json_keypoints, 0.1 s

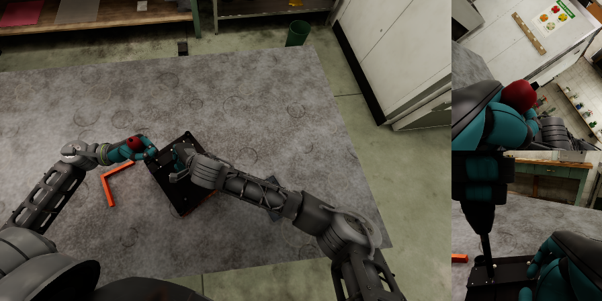R 326 267 93, -30 39 -87, 80 61 0, 7, tips 18 31 106, 18 63 108, 6 44 74, -10 40 66. L 283 258 250, -18 -98 2, -98 18 0, 0, tips 35 -64 103, 20 -38 68, 6 -37 67, -10 -34 61. Base. Camera 211 22 736, 33 14 -93, 40 -92 0
{"right": {"points": [362.3, 219.2, 197.3, 315.4, 258.4, 93.2, 336.7, 274.6, 93.2], "thumb": [17.7, 31.5, 106.4], "index": [18.0, 62.9, 107.8], "middle": [6.0, 43.5, 73.8], "ring": [-10.2, 39.8, 65.6]}, "left": {"points": [304.4, 375.9, 247.6, 273.4, 259.6, 249.6, 293.1, 256.1, 249.6], "thumb": [35.3, -64.3, 102.8], "index": [20.0, -38.1, 67.8], "middle": [5.5, -36.9, 67.5], "ring": [-9.7, -34.0, 61.4]}, "base": [0.0, 0.0, 0.000]}

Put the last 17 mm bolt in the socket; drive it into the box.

{"right": {"points": [362.5, 219.5, 197.5, 315.6, 258.5, 93.3, 337.0, 274.8, 93.2], "thumb": [18.2, 31.5, 107.2], "index": [18.0, 62.7, 107.7], "middle": [5.7, 43.9, 73.8], "ring": [-10.2, 40.4, 65.5]}, "left": {"points": [305.7, 374.2, 248.3, 274.7, 257.8, 249.5, 294.4, 254.3, 249.5], "thumb": [34.7, -65.7, 102.1], "index": [21.2, -47.0, 56.7], "middle": [5.8, -44.0, 58.4], "ring": [-10.4, -42.1, 54.5]}, "base": [0.1, 0.2, 0.000]}
